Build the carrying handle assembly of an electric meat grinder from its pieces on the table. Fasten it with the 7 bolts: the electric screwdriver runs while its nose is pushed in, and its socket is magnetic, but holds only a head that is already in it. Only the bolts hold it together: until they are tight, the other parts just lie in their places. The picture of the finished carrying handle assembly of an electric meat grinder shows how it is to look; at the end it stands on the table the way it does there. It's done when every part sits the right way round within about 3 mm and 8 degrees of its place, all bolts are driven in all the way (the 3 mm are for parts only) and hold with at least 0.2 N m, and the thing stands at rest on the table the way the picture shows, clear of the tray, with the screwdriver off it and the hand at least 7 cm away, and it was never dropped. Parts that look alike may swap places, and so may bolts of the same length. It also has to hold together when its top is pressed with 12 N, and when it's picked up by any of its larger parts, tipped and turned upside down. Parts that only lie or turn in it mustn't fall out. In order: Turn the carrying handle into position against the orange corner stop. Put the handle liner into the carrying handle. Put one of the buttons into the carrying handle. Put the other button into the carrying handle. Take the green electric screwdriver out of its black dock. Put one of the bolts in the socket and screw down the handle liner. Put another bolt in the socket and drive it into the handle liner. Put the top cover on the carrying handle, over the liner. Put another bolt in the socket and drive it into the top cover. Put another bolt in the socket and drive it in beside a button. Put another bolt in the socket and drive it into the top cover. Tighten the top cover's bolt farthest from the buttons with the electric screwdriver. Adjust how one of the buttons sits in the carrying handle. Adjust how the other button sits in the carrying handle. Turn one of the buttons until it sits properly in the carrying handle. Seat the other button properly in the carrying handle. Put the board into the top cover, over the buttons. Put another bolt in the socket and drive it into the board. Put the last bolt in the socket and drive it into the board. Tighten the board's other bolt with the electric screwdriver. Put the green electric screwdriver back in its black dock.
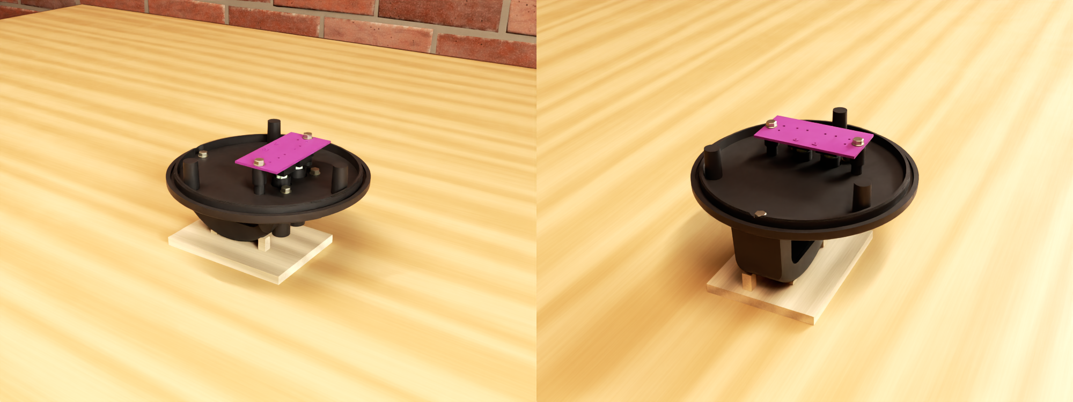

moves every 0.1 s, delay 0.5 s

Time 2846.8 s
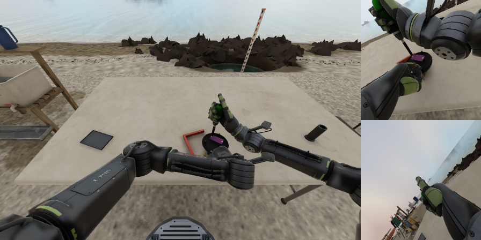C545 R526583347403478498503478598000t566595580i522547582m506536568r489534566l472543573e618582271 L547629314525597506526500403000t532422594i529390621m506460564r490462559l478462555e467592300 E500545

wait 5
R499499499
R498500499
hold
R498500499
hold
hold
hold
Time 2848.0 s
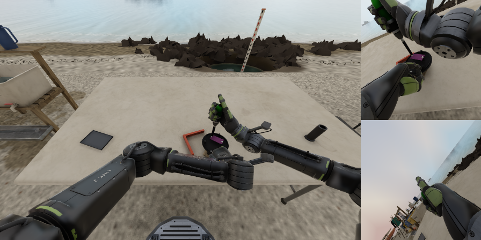C545 R526584347403478498503478598000t566595580i522547582m506536568r489534566l472543573e618582271 L548630314525597506526500403000t532422594i529390621m506460564r490462559l478462555e467592300 E500545

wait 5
R499499499
R499500498
R499501498
R499501498
R499501499
hold
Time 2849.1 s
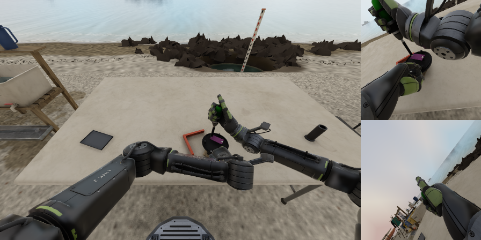C545 R526584347403478498503478598000t566595580i522547582m506536568r489534566l472543573e618582271 L548630314525597506526500403000t532422594i529390621m506460564r490462559l478462555e467592300 E500545

R499500499
hold
hold
hold
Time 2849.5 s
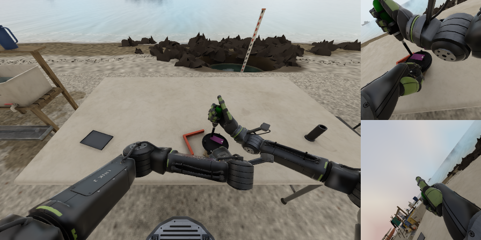C545 R526585347403478498503478597000t566595580i522547582m506536568r489534566l472543573e618583271 L548630314525597506526500403000t532422594i529390621m506460564r490462559l478462555e467592300 E500545

hold
hold
R499501499
hold
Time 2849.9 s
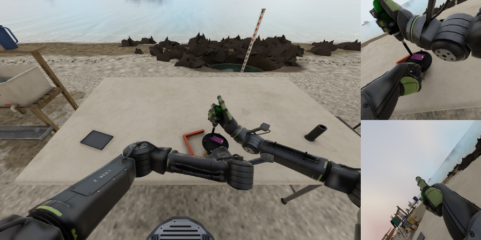C545 R526585347402478498503478597000t566595580i522547582m506536568r489534566l472543573e618583272 L548630314525597506526500403000t532422594i529390621m506460564r490462559l478462555e467592300 E500545

R498502499
hold
R498502499
R498503499
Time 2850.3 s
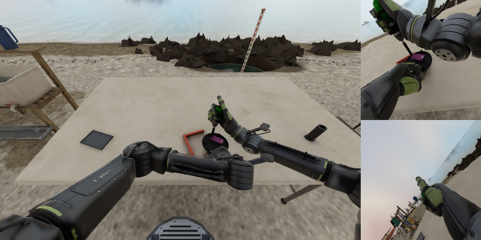C545 R526586347402478498503478597000t566595580i522547582m506536568r489534566l472543573e618583272 L548630314525597506526500403000t532422594i529390621m506460564r490462559l478462555e467592300 E500545

hold
hold
hold
hold
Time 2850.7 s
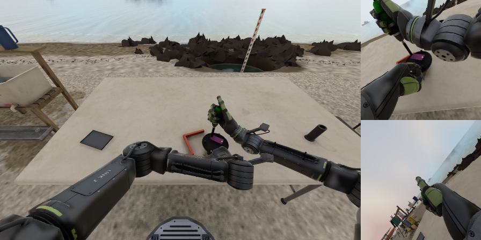C545 R525586347402478498502478597000t566595580i522547582m506536568r489534566l472543573e618583272 L548630314525597506526500403000t532422594i529390621m506460564r490462559l478462555e467592300 E500545

hold
R499500499500500501500
hold
hold
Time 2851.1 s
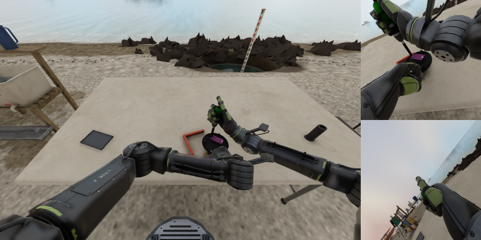C545 R525586347402479497502477597000t566595580i522547582m506536568r489534566l472543573e618583272 L548630314525597506526500403000t532422594i529390621m506460564r490462559l478462555e467592300 E500545

hold
R499501499
R499502499
hold
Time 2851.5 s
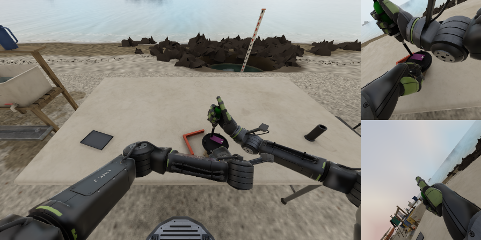C545 R525586347402478497502477597000t566595580i522547582m506536568r489534566l472543573e618583272 L548630314525597506526500403000t532422594i529390621m506460564r490462559l478462555e467592300 E500545

R498502499
hold
R499503499
hold
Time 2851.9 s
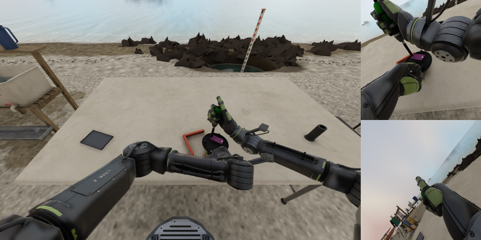C545 R525587347402478497502477597000t566595580i522547582m506536568r489534566l472543573e618583272 L548630314525597506526500403000t532422594i529390621m506460564r490462559l478462555e467592300 E500545

hold
R499503499
hold
hold
